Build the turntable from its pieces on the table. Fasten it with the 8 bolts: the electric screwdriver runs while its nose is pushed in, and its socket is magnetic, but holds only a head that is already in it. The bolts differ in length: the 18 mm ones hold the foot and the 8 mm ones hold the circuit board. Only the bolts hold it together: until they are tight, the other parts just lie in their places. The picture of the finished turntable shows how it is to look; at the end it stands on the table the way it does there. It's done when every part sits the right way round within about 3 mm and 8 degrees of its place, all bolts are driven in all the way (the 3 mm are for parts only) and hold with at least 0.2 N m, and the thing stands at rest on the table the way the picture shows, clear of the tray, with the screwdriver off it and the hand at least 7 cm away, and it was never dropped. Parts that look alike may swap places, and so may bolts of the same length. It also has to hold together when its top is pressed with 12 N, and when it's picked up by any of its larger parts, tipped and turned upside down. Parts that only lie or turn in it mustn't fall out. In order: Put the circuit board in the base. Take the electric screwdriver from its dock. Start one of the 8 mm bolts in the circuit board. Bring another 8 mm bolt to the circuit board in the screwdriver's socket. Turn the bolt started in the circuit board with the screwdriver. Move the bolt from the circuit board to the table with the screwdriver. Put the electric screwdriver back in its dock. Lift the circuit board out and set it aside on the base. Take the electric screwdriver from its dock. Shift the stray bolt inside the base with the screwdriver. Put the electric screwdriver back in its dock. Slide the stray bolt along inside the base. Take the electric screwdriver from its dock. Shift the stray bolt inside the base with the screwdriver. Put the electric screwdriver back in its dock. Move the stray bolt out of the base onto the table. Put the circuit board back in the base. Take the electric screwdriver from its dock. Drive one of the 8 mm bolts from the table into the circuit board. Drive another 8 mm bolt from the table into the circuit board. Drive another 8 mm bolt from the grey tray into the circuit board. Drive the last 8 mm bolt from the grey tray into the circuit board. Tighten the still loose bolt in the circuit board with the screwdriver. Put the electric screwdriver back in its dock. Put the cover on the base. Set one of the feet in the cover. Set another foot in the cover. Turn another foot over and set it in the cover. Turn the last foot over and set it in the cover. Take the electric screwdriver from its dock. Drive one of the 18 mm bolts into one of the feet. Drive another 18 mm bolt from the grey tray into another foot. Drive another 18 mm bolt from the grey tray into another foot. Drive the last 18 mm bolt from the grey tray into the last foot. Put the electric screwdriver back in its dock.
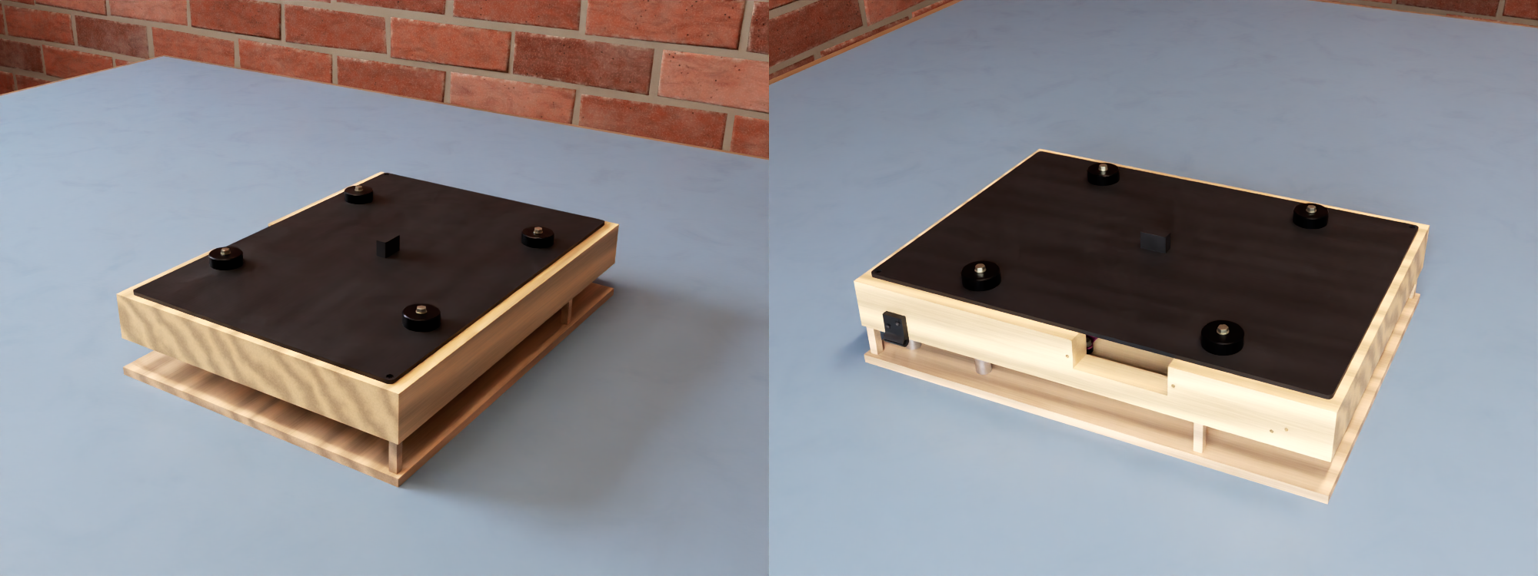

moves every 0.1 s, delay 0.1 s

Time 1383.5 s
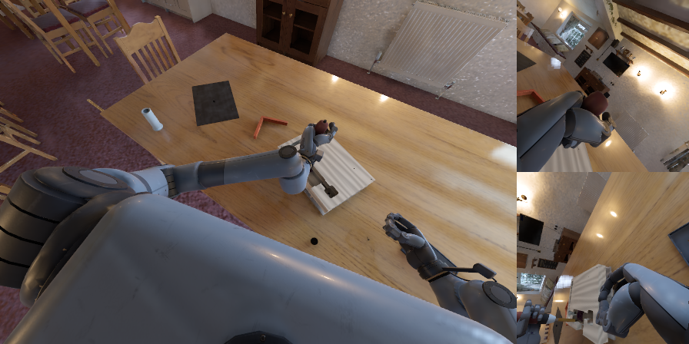C562 R594631280426499567554557562000t518539607i524550609m506543572r487541564e585578158 L558606342593512534534505406000t538441605i524463570m506464569r487467563e433607297 E521562

L493494490501512493500i496492486m504489490r504489490
L492494487501516494500i496492486m504489490r504489490
L491494486501517494500i496492486m504489490r504489490
L493495488500518495500i496492486m504489490r504489490
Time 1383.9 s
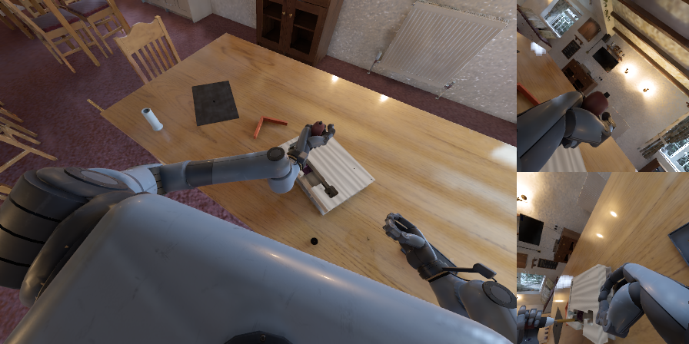C562 R594631280426499567554557562000t518539607i524550609m506543572r487541564e585578158 L555604337598503519518504402000t538441605i524463570m506464569r487467563e426604298 E521562

L495497491500519497500i496492486m504489491r504489490
L497498493500519499500i496492487m504489491r504489490
L497499493500519500500i496492487m504488491r504489490
L497499494500519500500i496492486m504489490r504489490
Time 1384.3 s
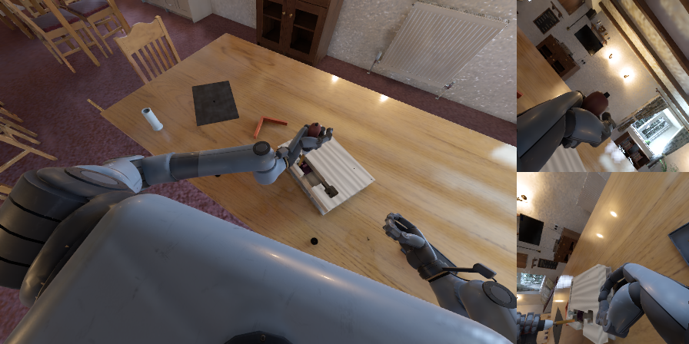C562 R594631280426499567554557562000t518539607i524550609m506543572r487541564e585578158 L553602331599497487487504401000t538441605i524463570m506464569r487467563e416596301 E521562

L497500495500519501500i496492486m504489490r504489490
L497499495500519501500i496492486m504489490r504489490
L496499495500518501500i496492486m504489491r504489490
L496500495500519500500i496492487m504489491r504489490
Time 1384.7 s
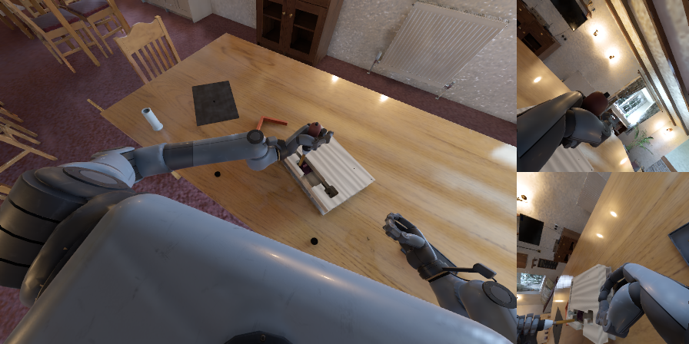C562 R594631280426499567554557562000t518539607i524550609m506543572r487541564e585578158 L552602328591496459459503409000t538441605i524463570m506464569r487467563e414594302 E521562

L496500495501519500500i496492487m504489491r504489490
L495499495501519501500i496492486m504489490r504489490
L494499496500519501500i496492486m504489490r504489490
L494499496500519500500i496492486m504489490r504489490
